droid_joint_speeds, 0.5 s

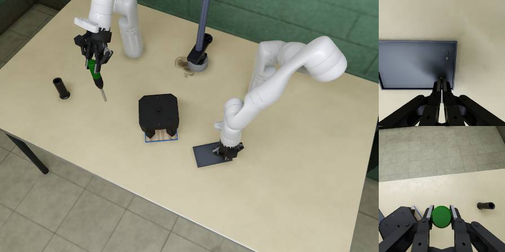R joints 7 -5 -21 112 22 47 133, 449 -211 1107, 53 -5 -85, -12 -99 -1, 31. L joints -32 47 -49 122 60 40 82, 418 321 788, 0 0 -100, -62 78 0, 2. Camera 1017 433 1987, -47 -22 -85, -43 90 1

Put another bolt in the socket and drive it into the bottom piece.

[0.07, 0.03, -0.10, -0.23, 0.03, 0.25, -0.12, 1.00, -0.10, -0.05, -0.12, -0.03, -0.16, 0.07, 0.12, 1.00]
